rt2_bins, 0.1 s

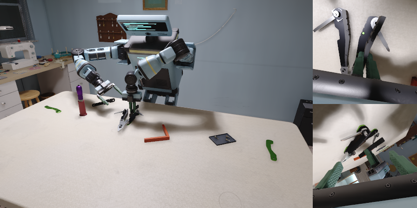R 466 -126 106, 18 84 -52, -87 38 32, 110. L 508 24 58, 0 -1 -100, -15 99 -1, 8. Base. Camera 1523 535 601, -86 -30 -40, -33 94 0

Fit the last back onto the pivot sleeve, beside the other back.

0 128 128 128 128 128 128 0 129 124 124 128 128 128 255 128 128 128
